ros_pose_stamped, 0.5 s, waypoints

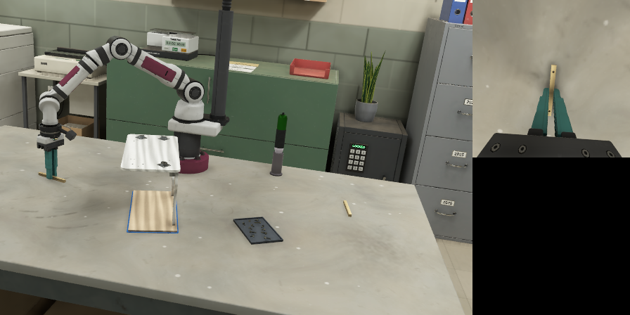R 305 -373 15, 0 0 -100, 96 -27 0, 8. Camera 1778 473 669, -94 -15 -32, -19 98 9
pose: {position: {x: 0.3052, y: -0.3731, z: 0.0146}, orientation: {x: -0.796, y: -0.606, z: 0.002, w: 0.001}}
gripper: {position: 0.0084}

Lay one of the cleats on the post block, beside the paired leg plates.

pose: {position: {x: 0.3926, y: -0.2906, z: 0.1653}, orientation: {x: -0.738, y: -0.671, z: -0.011, w: -0.069}}
gripper: {position: 0.0055}
